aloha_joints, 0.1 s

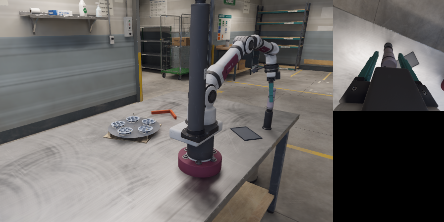R joints 96 53 51 -33 87 45, -85 -542 170, -13 -4 -99, -27 96 0, 58. Camera -425 704 510, 61 -72 -33, -77 -64 -1
[1.671, 0.919, 0.891, -0.573, 1.523, 0.785, 0.73]

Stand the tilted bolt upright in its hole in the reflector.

[1.671, 0.907, 0.780, -0.635, 1.684, 0.703, 0.73]
